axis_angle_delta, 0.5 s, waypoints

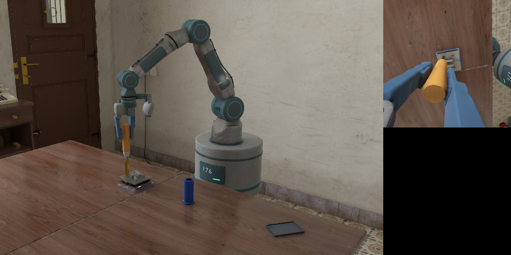R 487 -226 985, 0 1 -100, -85 52 0, 32. Base. Camera 1752 979 1505, -79 -55 -27, -57 82 1

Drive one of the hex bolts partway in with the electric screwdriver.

position: -0.1 -0.2 0.0; rotation: -0.99 -0.12 -0.05 0.6; gripper: 0.0
base: 0.0 0.0 -0.1
